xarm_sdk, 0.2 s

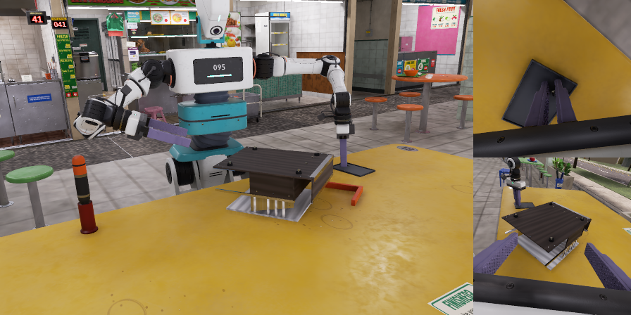R 486 -248 239, 20 91 -35, 98 -21 1, 128. L 368 439 16, 4 5 -100, -78 62 0, 12. Base. Camera 1559 -531 500, -88 37 -29, 40 92 -4
right.set_servo_cartesian([486.3, -247.8, 238.9, 179.2, -69.3, 78.5])
right.set_gripper_position(849)
left.set_servo_cartesian([368.1, 438.9, 15.8, 180.0, 3.9, -128.7])
left.set_gripper_position(80)
base.move(0.0, 0.0, 0.0)

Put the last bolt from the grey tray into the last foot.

right.set_servo_cartesian([486.5, -247.5, 238.2, 178.9, -69.3, 78.8])
left.set_servo_cartesian([368.0, 438.9, 12.8, 180.0, 3.8, -128.7])
left.set_gripper_position(1)
base.move(0.2, 0.0, 0.0)
